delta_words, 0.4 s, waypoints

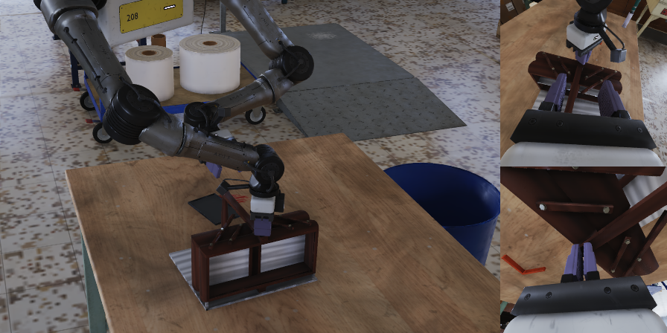R 52 990 1572, 0 100 0, 10 0 100, 6. L -33 898 1711, 49 36 -79, -85 0 -52, 54. Base. Camera 1174, 1 46 89, 100 -2 0

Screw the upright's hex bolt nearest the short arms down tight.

R up 1 cw 55 close 6 L away 1 B500500500
